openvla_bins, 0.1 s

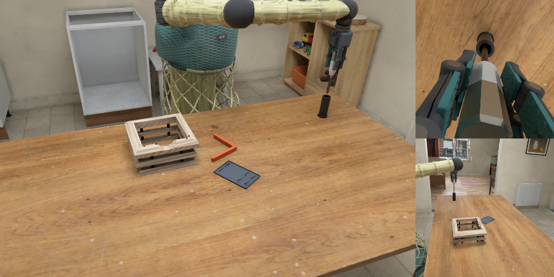R 563 -332 1558, -3 84 54, 52 47 -71, 31. Base. Camera 816, 1 -84 -54

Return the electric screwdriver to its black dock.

128 138 135 128 128 128 1 128 128 128
